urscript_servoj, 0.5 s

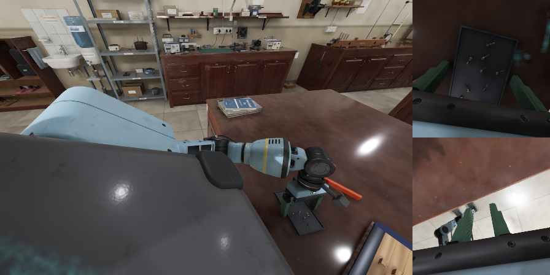R joints 51 116 -35 136 -80 66 -129, 300 -440 155, 0 0 -100, -34 -94 0, 31. L joints 77 30 -49 89 66 -95 -55, 536 159 15, -4 -25 -97, -99 16 0, 110. Torso joints 382. Base. Head 70 41. Camera 152 79 533, 26 71 -65, 94 -34 0
servoj([0.8931, 2.0222, -0.6126, 2.3699, -1.3964, 1.1561, -2.2503]) # right
rq_move(184) # right
servoj([1.3362, 0.5191, -0.8637, 1.5591, 1.1449, -1.6510, -0.9661]) # left
rq_move(1) # left
set_torso([0.382])
set_base([0.000, 0.000, 0.0000])
set_head([1.2206, 0.7140])

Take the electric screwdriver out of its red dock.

servoj([1.4065, 0.5251, -0.8256, 1.6183, 1.2026, -1.7537, -0.9055]) # left
set_base([0.000, 0.000, -0.0002])
